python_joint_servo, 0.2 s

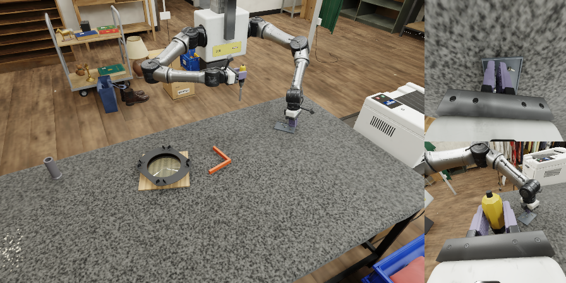R joints 73 58 -76 112 -19 39 -80, 477 -128 318, -1 100 -7, 100 1 0, 30. L joints 89 14 -124 64 94 -57 79, 656 129 29, 16 8 -98, 46 -89 0, 8. Torso joints 278. Base. Camera 1556 -838 942, -68 34 -65, 44 90 0
right.servo_j([1.276, 1.021, -1.324, 1.952, -0.327, 0.683, -1.392])
right.gripper.move(0.030)
left.servo_j([1.562, 0.244, -2.157, 1.119, 1.648, -1.001, 1.381])
left.gripper.move(0.008)
torso.move(0.278)
base.move(0.000, 0.000, 0.000)

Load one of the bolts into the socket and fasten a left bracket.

right.servo_j([1.276, 1.021, -1.323, 1.951, -0.326, 0.684, -1.392])
right.gripper.move(0.000)
left.servo_j([1.542, 0.238, -2.153, 1.092, 1.648, -0.996, 1.361])
left.gripper.move(0.009)
